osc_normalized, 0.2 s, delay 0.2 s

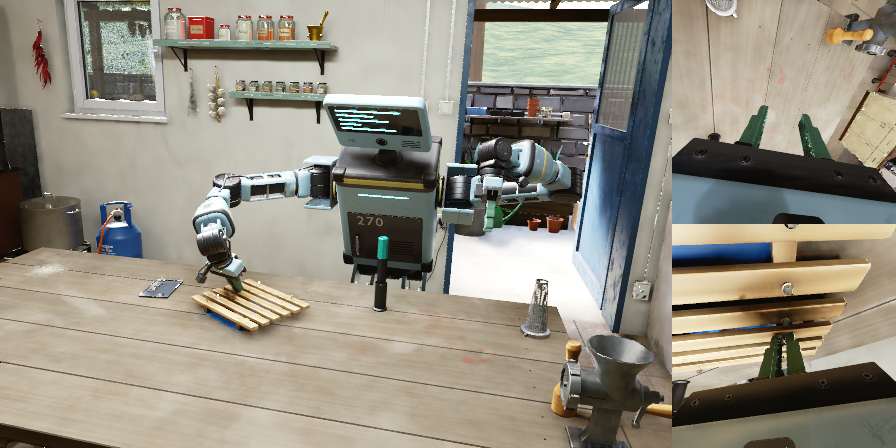R 442 -413 55, -51 13 -85, -28 -96 2, 8. L 457 330 328, 42 0 -91, 91 0 42, 44. Base. Camera 1877 246 691, -94 -22 -26, -24 97 3

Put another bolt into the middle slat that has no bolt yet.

[0.000, 0.000, 0.000, 0.000, 0.000, 0.000, 0.58, 0.000, 0.000, 0.000, 0.000, 0.000, 0.000, 0.20, 0.000, 0.000, 0.000]
